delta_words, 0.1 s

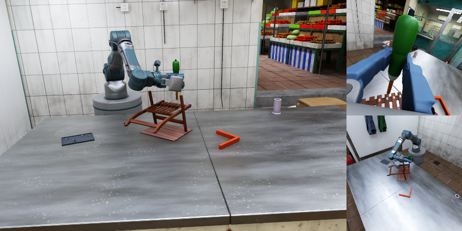R 30 265 1382, 79 8 61, 61 0 -79, 25. Base. Camera 534, -1 32 95, 100 3 0

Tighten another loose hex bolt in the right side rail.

R left 2 down 3 near 1 tipaway 0 close 25
